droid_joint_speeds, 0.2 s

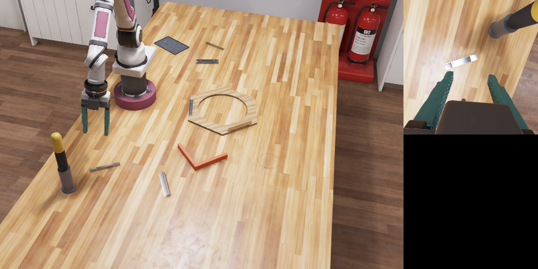R joints 83 19 112 -19 45 -11, 27 -397 162, -7 -18 -98, -97 -20 10, 56. Camera 603 -1361 1107, -17 73 -66, 97 25 2

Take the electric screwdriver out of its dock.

[0.60, 0.17, -0.29, 0.57, -0.28, -0.04, 0.30]
